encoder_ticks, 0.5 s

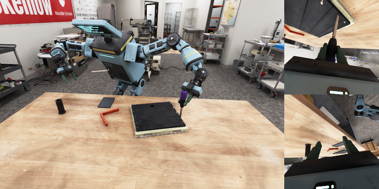R joints -40 117 62 121 -60 47 131, 438 -181 114, 0 62 -79, -100 0 0, 70. L joints 50 120 -79 74 27 58 67, 306 751 152, 75 -20 -64, 26 97 0, 29. Torso joints 338. Base. Camera 1051 961 594, -73 -49 -47, -56 83 1
1597,3376,2751,3426,1363,2580,3543,70,2614,3416,1154,2895,2350,2709,2810,29,338,0,0,2048

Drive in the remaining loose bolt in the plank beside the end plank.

1598,3377,2751,3425,1363,2580,3545,70,2613,3406,1154,2892,2349,2709,2810,0,338,0,0,2048
